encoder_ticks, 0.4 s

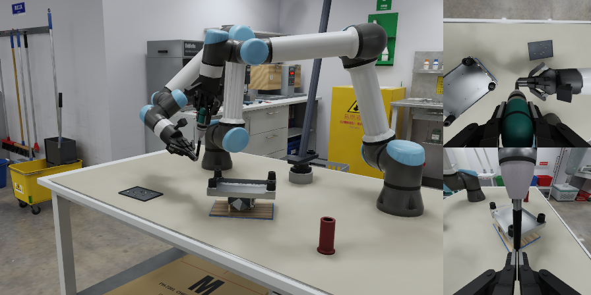R joints -22 -3 135 96 35 49, 435 -214 159, 0 88 -47, 100 0 0, 2. L joints 42 19 76 104 80 37, 437 -155 308, -1 -23 -97, -10 -97 23, 35. Camera 1437 778 503, -74 -63 -22, -65 76 0
1798,2009,3581,3142,2449,2610,2,2526,2267,2916,3235,2959,2471,35

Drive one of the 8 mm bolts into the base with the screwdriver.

1798,2009,3581,3141,2448,2609,0,2526,2266,2917,3236,2958,2163,25
